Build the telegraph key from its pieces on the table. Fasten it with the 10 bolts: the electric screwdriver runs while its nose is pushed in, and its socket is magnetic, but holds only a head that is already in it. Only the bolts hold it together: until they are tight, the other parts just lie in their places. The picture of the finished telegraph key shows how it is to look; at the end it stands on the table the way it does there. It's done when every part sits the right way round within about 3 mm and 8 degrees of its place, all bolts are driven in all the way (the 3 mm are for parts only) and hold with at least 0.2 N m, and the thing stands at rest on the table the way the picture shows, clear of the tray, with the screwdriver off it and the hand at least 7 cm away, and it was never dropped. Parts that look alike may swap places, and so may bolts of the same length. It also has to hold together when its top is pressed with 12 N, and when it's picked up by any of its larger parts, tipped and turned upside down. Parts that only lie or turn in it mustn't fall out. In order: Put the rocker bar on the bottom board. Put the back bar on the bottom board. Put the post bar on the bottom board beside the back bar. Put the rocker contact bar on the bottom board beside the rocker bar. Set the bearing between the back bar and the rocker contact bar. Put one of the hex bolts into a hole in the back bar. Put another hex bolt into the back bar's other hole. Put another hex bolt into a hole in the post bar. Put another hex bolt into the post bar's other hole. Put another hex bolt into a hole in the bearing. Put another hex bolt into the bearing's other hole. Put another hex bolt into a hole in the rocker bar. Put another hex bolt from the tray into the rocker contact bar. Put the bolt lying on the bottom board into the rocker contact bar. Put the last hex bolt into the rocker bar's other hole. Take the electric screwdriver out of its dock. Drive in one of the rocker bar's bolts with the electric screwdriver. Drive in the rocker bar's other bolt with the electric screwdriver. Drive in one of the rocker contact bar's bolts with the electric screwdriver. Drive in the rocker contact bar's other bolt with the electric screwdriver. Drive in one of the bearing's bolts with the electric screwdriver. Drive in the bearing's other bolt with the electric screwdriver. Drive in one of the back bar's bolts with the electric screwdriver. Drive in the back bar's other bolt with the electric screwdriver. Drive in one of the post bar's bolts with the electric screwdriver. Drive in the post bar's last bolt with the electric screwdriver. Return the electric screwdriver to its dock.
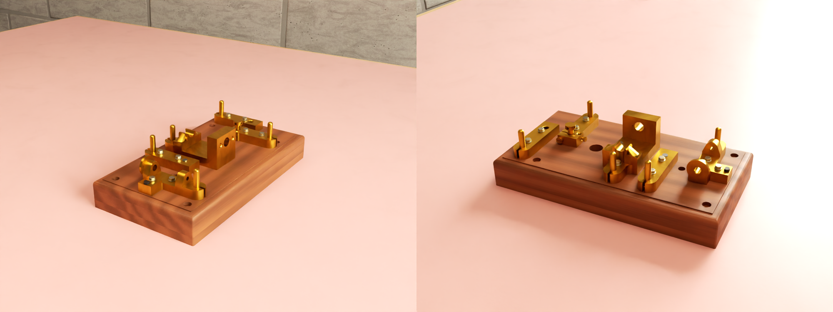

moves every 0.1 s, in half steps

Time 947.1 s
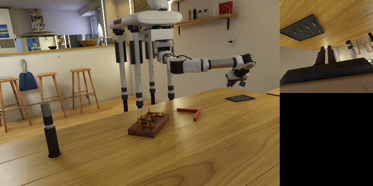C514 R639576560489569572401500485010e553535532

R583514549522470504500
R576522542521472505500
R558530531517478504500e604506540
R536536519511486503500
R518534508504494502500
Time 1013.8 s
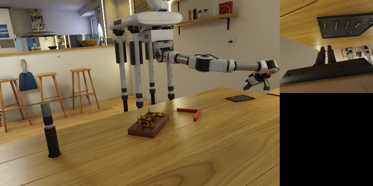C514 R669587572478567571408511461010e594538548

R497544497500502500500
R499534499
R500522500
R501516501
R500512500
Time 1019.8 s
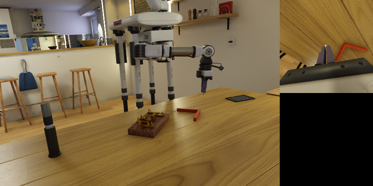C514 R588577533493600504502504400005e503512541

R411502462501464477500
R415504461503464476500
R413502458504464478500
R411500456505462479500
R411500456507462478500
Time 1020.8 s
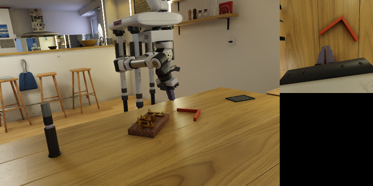C514 R537577509528592527569500427005e470531568

R417508462516460485500e517488477
R418512464516462485500e526460466
R421510464516464488500e533452459
R429512470515470489500e539462457
R449522476512478492500e536480462
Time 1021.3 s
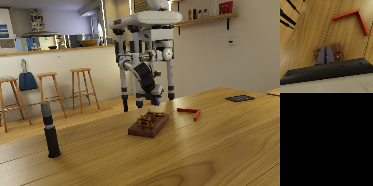C514 R517580500529582550588499452005e478525559

R467526484506484497500
R485526492e516504485
R497518497
R500512500500500500500
hold
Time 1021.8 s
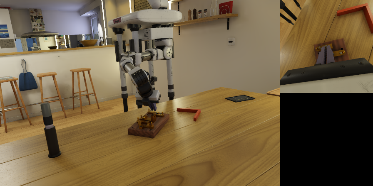C514 R514586498526581552590499456005e482524555

hold
hold
hold
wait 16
R501500499500498500500
R501502499
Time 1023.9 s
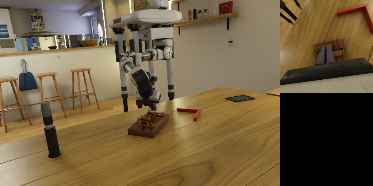C514 R514585498526581553590499457005e482524555

R500504500
R500506500
hold
R500504500
hold
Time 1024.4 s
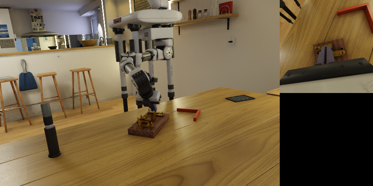C514 R514587498526581553590499457005e482525555

R500504500
hold
R500504500
R499506499
R500506500
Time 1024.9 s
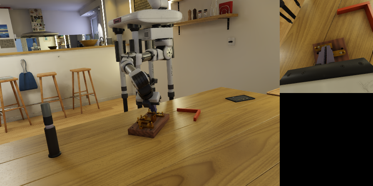C514 R514588498526581553590499457005e482526555

R500506500
R500506500
hold
hold
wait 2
Re498524504
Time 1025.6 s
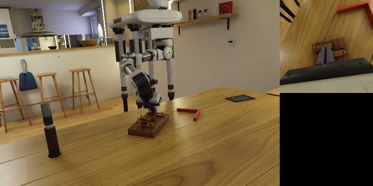C514 R514589498526581553590499457005e482526555

hold
hold
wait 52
R500500500500500500514
R500500500500500500505
hold
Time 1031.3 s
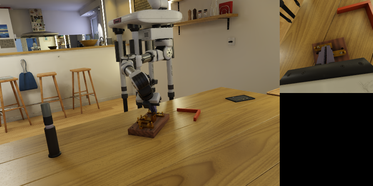C514 R514589498526581553590499457005e482529555

hold
hold
R500500500500500500497
hold
hold
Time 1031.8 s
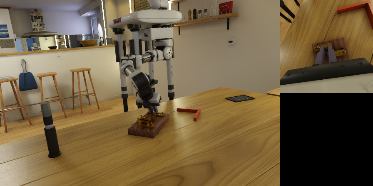C514 R514589498526581553590499457014e482529555

R500494500500500500496
R501482501e499474499
R507470502499498501500e496454501
R514460503496498501500e494446503
R531460510491496502500
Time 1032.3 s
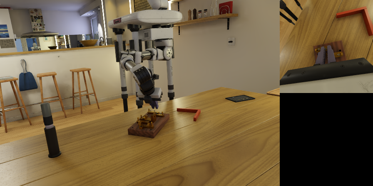C514 R516581498524582551591499458009e481522555

R550462519484492506500e484452518
R569476529481490509500
R583480532477488510500
R589484535473486509500
R592490541473486509500
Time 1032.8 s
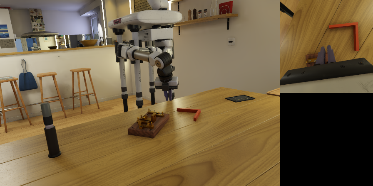C514 R537576507512593534595499469009e478510560

R593492543473488509500e503480500
R597494539471488507500
R596494537473486506500
R592498538473486506500
R587500539471486504500
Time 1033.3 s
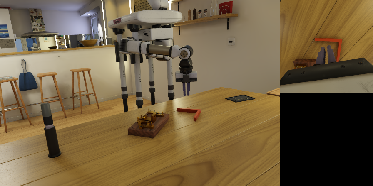C514 R563575518502600509598500481009e482504557

R585500539470486503500
R589500538470486503500
R594496538470486503500e563478456
R599494537470486503500
R599496537472486502500
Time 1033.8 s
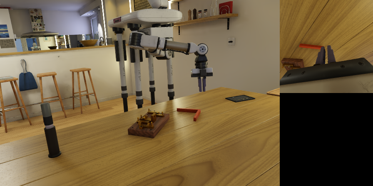C514 R588574528499598481600500495009e498497546

R597500539472486502500
R597500539470486500500
R597500539469486499500
R599500540469486499500
R596500540470484497500
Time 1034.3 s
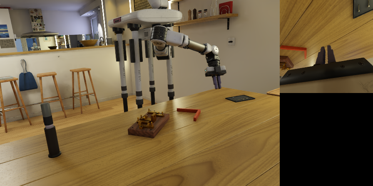C514 R614574539503589454600500508009e529492536

R594500538469484496500
R594502538469486496500e627510500
R596504540469486496500
R596508540471484494500
R597510539469484493500
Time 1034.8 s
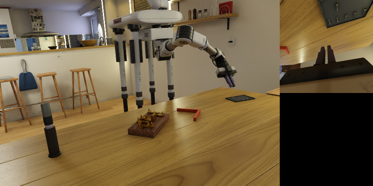C514 R640576549515572432598500522009e564494538

R593516537472486493500
R586520532475488493500
R567526526479490495500e585520537
R542534519485492495500
R518534511
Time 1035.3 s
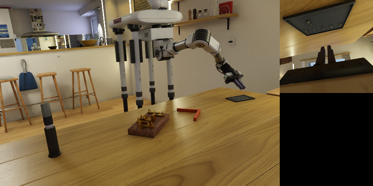C514 R658583557525556421595501531009e590500547

R506530503499498499500
R500518500
hold
hold
hold
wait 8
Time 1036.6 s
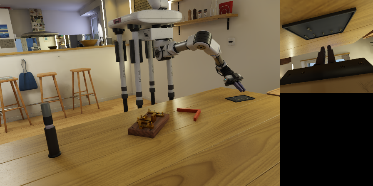C514 R658586557526556421595500531009e592503547

hold
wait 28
R500518500
R497544500500498500500
R497550500
R500536500
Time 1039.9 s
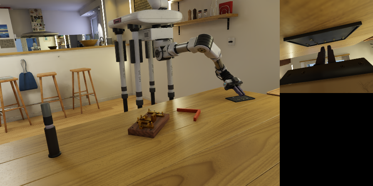C514 R658593557526556422595500532009e593508547

R500522500
R499514501
R500510500
R500506500
R500504500
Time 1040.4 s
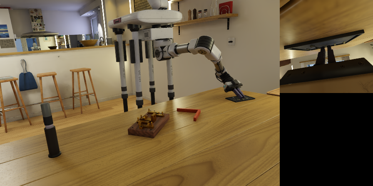C514 R658597557526556422595500532009e594510548

R500502500500500500497
hold
hold
hold
hold
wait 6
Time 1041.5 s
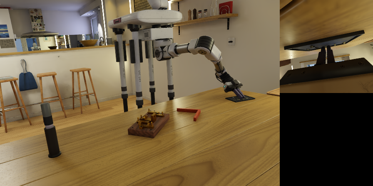C514 R658597557526556422595500532006e594511548

Re522464521
hold
hold
hold
hold
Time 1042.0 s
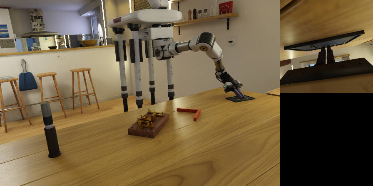C514 R658597557526556422595500532006e597506550

hold
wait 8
R500494500
R501482499
R501468499
R500456497
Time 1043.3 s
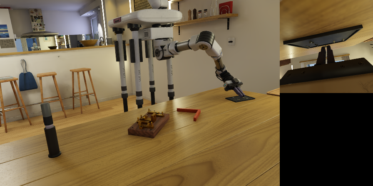C514 R658593557527556422595500532006e596503550

R488446492504506502500
R468442486508514503500
R445446475513522505500
R427456464517530504500e420480462
R414466456521536502500e402502452
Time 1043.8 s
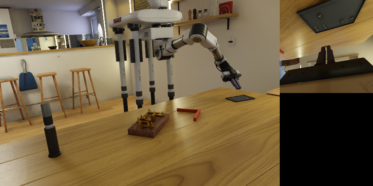C514 R647579551513564424598500517006e583493545

R409476450524538503500
R406482453523538501500
R406488459524538500500
R407492460523538498500
R410494455523540495500e395502485
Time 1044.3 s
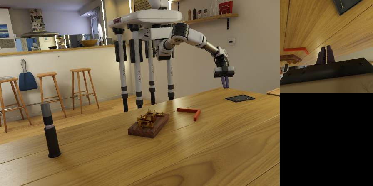C514 R622574539489579440598500482006e555491537

R410496455523540495500
R411498459522538494500
R413498461522538491500
R411498459520538490500
R410498458519538488500
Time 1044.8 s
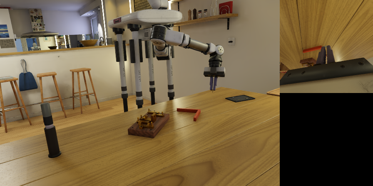C514 R598574528478591464586501448006e526492537

R411498459519536488500
R413500461518536487500
R414502459516536485500e402524535
R414502456515536484500
R413504455514536482500
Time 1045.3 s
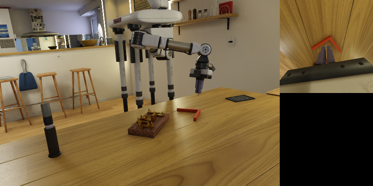C514 R576574518482597485566501425006e498497546

R414502456514536482500
R414502459511536482500
R415500461509536481500
R415498461508536479500
R414498459508536479500
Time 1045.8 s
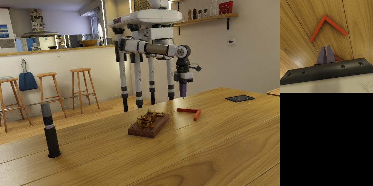C514 R553574506498600500537501407006e479503559

R413500458505536479500
R413502461504536478500
R414506462502536479500
R414508462501536477500
R413506461500536479500
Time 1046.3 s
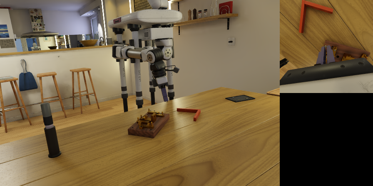C514 R527575495521598501500501400006e468512571

R413506461497538479500
R414508462497538479500
R418510461495536480500
R425510463494532481500
R438514470494526484500
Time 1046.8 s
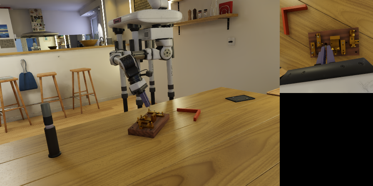C514 R504577484538592488467501406006e463521580

R454520479495520488500
R472522487496512493500
R489522494
R499516499
hold
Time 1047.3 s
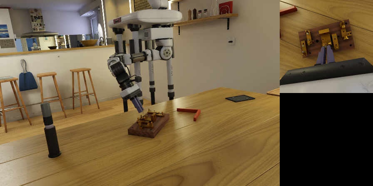C514 R497582481543589481458501409006e462527582

hold
hold
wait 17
R499502499500502500500
R497502497
R496504498
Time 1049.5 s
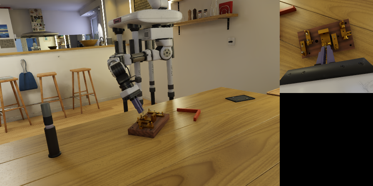C514 R497582480542589481457501410006e462527582

R499508499
R500510500
R500508500
R500508500
R500510500
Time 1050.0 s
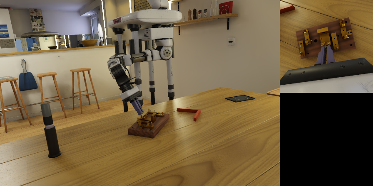C514 R497585480542589481457501410006e462528582

R500510500
R500508500
R500506500
R500506500
R500506500
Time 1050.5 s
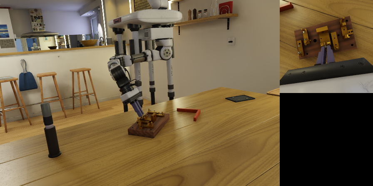C514 R497587480542589481457501410006e462529581

R500504500
R500504500
hold
R500504500
R500504500
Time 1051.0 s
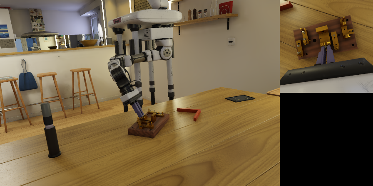C514 R497588480542589481457501410006e462530581

R500506500
R500506500
R500504500
hold
hold
R500500500
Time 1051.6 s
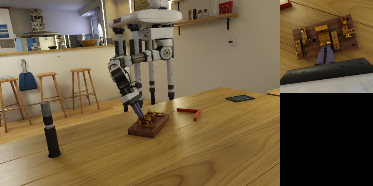C514 R497589480542589481457501410006e462530581

hold
hold
hold
hold
hold
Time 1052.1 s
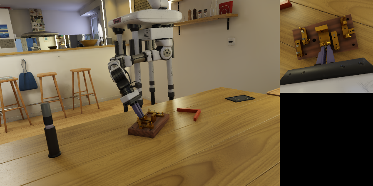C514 R497589480542589481457501410006e462530581

hold
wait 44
R500500500500500500504
hold
R500498500
R499486501
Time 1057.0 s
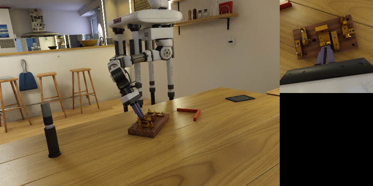C514 R497589480542589481457501410006e462530581

R500474503
R507464502501498501500
R520462507503492506500
R540464517504484510500
R561468528504478513500
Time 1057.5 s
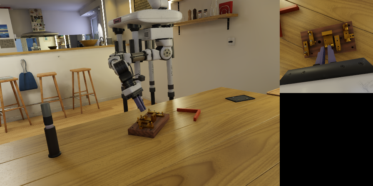C514 R502580482540591485463501407010e462524581

R578474535505472517500
R586480538505468520500
R587488539503466521500
R586492538500466521500e520474468
R587494537500468521500
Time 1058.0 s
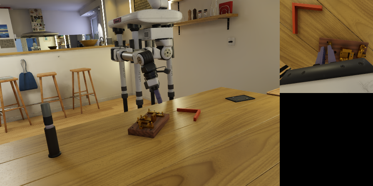C514 R524575493524597497491499400010e466514574

R589494538499468520500
R589496541499468520500
R589496541498468521500
R587496539496468520500
R586498538493468520500
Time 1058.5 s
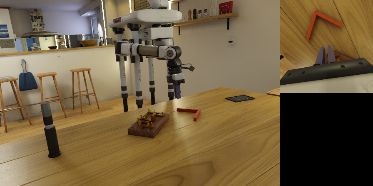C514 R546574502507600499519498402010e476506562

R585498539492468518500
R584498542492468518500
R586502544492468518500
R587504542489468518500
R587502539488468516500
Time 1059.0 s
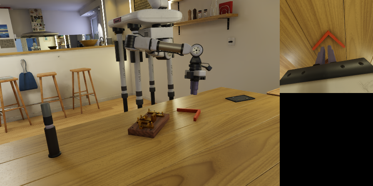C514 R569574513491599491548497412010e493498549

R587500539487468515500
R589500538487468515500
R592500538485468513500
R593500540482468513500
R592498541482468513500
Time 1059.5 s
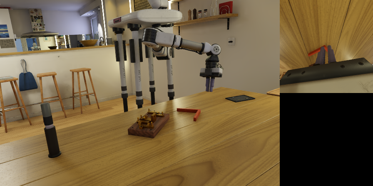C514 R596574525481594471575494434010e520493538

R590496542483468511500
R591496544481468509500
R587496545481468509500e608498497
R586498544480468508500
R587502542480468508500
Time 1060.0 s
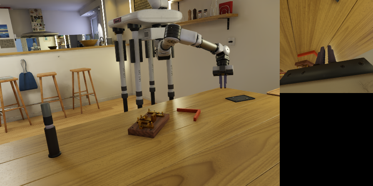C514 R618573536484586452590493457010e550492536

R590504540478466506500
R593504540479466503500
R593504543479468500500
R593506545479468500500
R591508547479466500500
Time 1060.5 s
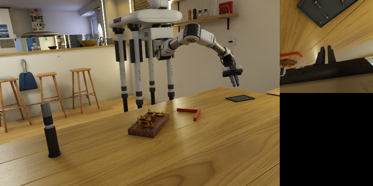C514 R645574548500572431599491491010e578493543

R589510544479466498500
R584512542479468495500
R580514541482470495500e564524534
R572520537483474496500
R551530526489482497500
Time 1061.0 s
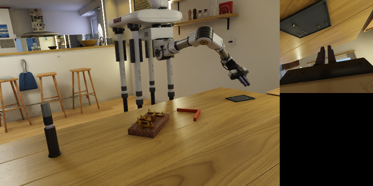C514 R668578560523558422597490521010e597498553

R531536513494490497500
R513534502
R501524499
R499512499
hold
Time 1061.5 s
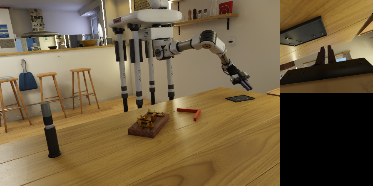C514 R672585561527556422596490526010e601503555

R500500500
hold
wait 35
R500514500
R500538497500498500500
R500548497
